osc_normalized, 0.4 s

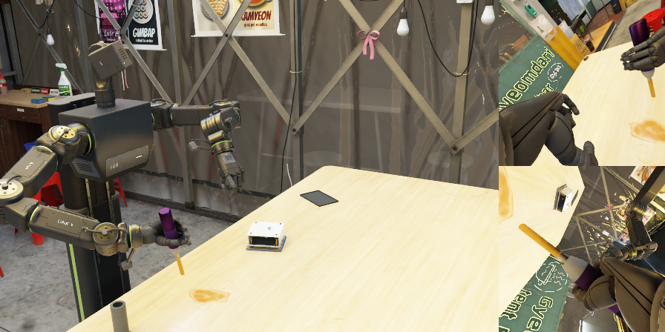R 605 -268 232, 97 16 -18, -12 97 21, 0, tips 14 41 101, 19 42 105, 5 37 102, -11 38 102, -23 48 91. L 602 -72 295, 0 0 -100, -86 51 0, 31, tips 13 -9 91, 13 -69 92, 5 -37 63, -8 -33 55, -18 -33 50. Base. Camera 1455 -1193 837, -54 78 -31, 83 56 -5

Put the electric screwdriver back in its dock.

[-0.218, -0.471, 0.088, -0.264, -0.025, 0.050, 0.99, 0.000, 0.000, 0.000, 0.000, 0.000, 0.000, 0.000, 0.000, 0.000, 0.000, 0.000, 0.000, 0.000, 0.000, 0.000, 0.000, 0.000, 0.000, 0.000, 0.000, 0.000, 0.23, 0.000, 0.000, 0.000, 0.000, 0.000, 0.000, 0.000, 0.000, 0.000, 0.000, 0.000, 0.000, 0.000, 0.000, 0.000, 0.000, 0.000, 0.000]
